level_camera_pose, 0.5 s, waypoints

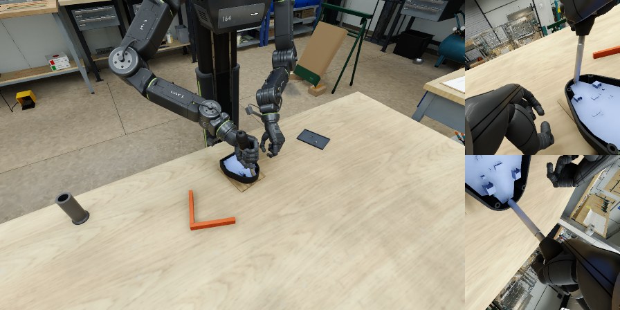R 44 468 427, 15 30 -94, 97 16 20, 0, tips 31 55 85, 16 29 61, 4 28 62, -8 25 60, -20 27 58. L 114 573 591, -28 94 -19, -55 0 83, 5, tips 14 -27 91, 15 -51 92, 6 -37 62, -9 -34 56, -18 -33 50. Base. Camera 617, -1 70 72, 100 1 0
R511617357515530406597516520000t500500500i500500500m500500500r500500500l500500500 L528643398472594481445500583005t500500500i500500500m500500500r500500500l500500500 B500500500

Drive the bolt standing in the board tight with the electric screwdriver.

R513617357525527407594515530000t497507496i501510483m499507480r498511478l500505480 Lt500499500i500501500l500500499
